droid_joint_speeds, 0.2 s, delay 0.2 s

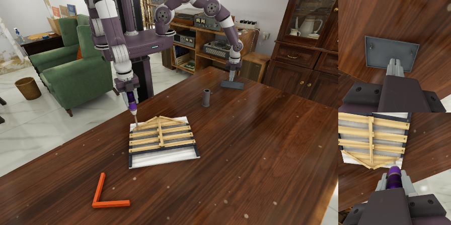R joints 1 31 25 97 1 24 -1, 452 -194 950, 3 1 -100, -2 -100 -1, 35. L joints 51 51 51 46 4 32 -105, 346 531 805, 4 -2 -100, -76 -65 -1, 2. Torso joints 785. Base. Camera 1147 -330 1423, -71 33 -63, 46 89 -5

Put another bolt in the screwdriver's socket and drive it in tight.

[0.00, 0.00, 0.00, 0.00, 0.00, 0.00, 0.00, 1.00, -0.13, -0.26, 0.10, 0.22, 0.57, -0.08, 0.75, 1.00, 0.000, 0.000, 0.000, 0.00]
